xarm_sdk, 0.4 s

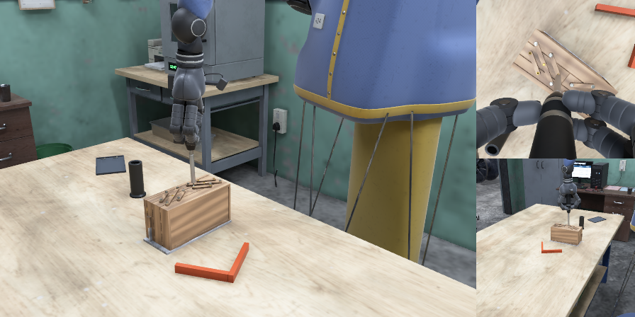R 618 126 240, 0 -7 -100, 57 82 -6, 15, tips 0 -24 159, 15 15 158, -15 13 160. Base. Camera 939 1100 593, -39 -85 -37, -91 41 0
arm.set_servo_cartesian([618.0, 126.2, 240.1, -176.6, 2.5, 145.5])
arm.set_gripper_position(86)
arm.move_thumb(0.0, -23.6, 159.1)
arm.move_index(15.2, 15.4, 158.4)
arm.move_middle(-15.2, 13.1, 159.8)
base.move(0.0, 0.0, 0.0)

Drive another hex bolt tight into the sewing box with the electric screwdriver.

arm.set_servo_cartesian([618.1, 126.2, 240.9, -176.6, 2.6, 145.5])
arm.set_gripper_position(2)
arm.move_thumb(0.0, -11.5, 153.3)
arm.move_index(15.2, 6.4, 154.3)
arm.move_middle(-15.2, 3.1, 153.9)
